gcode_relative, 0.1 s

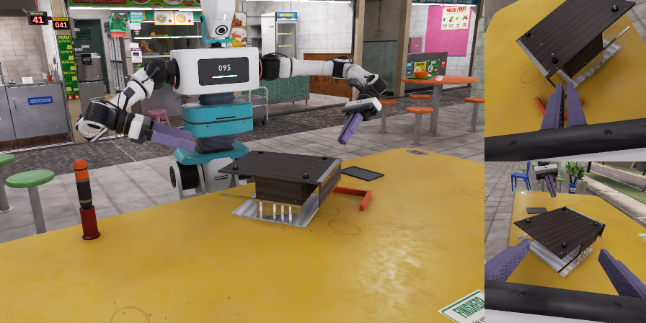R 487 -247 238, 20 91 -35, 98 -21 0, 128. L 513 279 180, 27 -73 -63, -96 -16 -23, 6. Base. Camera 1559 -531 500, -88 37 -29, 39 92 -4

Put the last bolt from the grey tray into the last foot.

T2 G91 G1 X14.2 Y-14.4 Z1.0 A-5.2 B1.8 C1.5 S1.1
